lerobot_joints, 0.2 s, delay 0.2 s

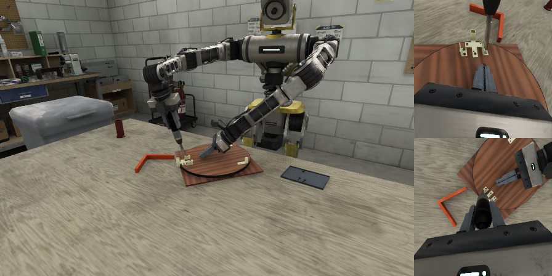R joints 84 21 -86 35 -84 99 1, 562 -239 178, -25 11 -96, -21 96 17, 30. L joints 77 -2 -129 67 -12 -7 -70, 495 -155 37, 35 -71 -61, -90 -44 -1, 2. Torso joints 434. Base. Camera 1280 329 481, -80 -47 -37, -49 87 -4
{"right_j1.pos": 83.7, "right_j2.pos": 21.5, "right_j3.pos": -86.2, "right_j4.pos": 35.4, "right_j5.pos": -84.5, "right_j6.pos": 99.1, "right_j7.pos": 1.2, "right_grip.pos": 27, "left_j1.pos": 77.0, "left_j2.pos": -2.1, "left_j3.pos": -128.9, "left_j4.pos": 66.7, "left_j5.pos": -12.4, "left_j6.pos": -7.1, "left_j7.pos": -69.9, "left_grip.pos": 1, "t1.pos": 434.2, "forward.pos": 0.0, "left.pos": 0.0, "turn_left.pos": 0.0}

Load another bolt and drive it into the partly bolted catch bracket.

{"right_j1.pos": 83.4, "right_j2.pos": 21.3, "right_j3.pos": -86.0, "right_j4.pos": 34.3, "right_j5.pos": -84.4, "right_j6.pos": 98.3, "right_j7.pos": 0.3, "right_grip.pos": 0, "left_j1.pos": 76.5, "left_j2.pos": -2.4, "left_j3.pos": -129.1, "left_j4.pos": 65.7, "left_j5.pos": -12.4, "left_j6.pos": -6.5, "left_j7.pos": -69.9, "left_grip.pos": 0, "t1.pos": 433.9, "forward.pos": -0.1, "left.pos": 0.0, "turn_left.pos": 0.0}
